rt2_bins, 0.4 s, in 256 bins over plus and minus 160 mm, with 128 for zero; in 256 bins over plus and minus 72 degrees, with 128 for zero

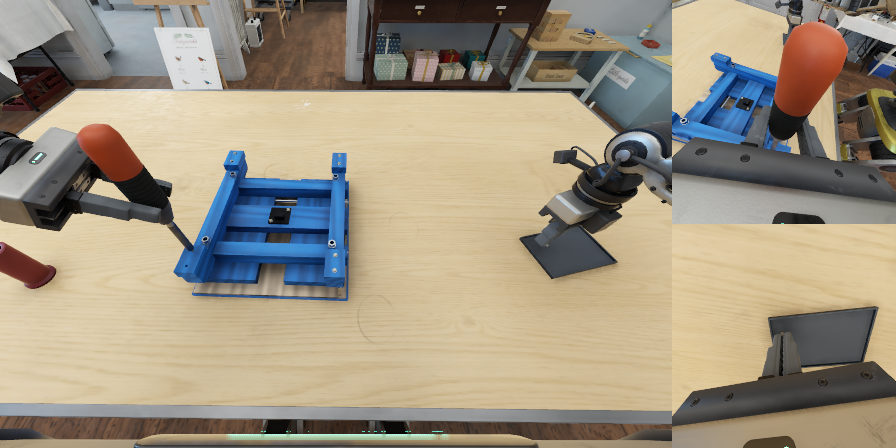R 407 -412 34, 0 0 -100, 35 -94 0, 2. L 345 233 208, 7 -88 -48, -100 -8 0, 36. Base. Head 0 52. Camera 115 0 453, 61 0 -79, 0 -100 0

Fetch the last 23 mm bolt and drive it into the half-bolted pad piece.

0 136 151 142 141 133 113 255 128 128 124 128 128 128 194 128 128 128 128 128
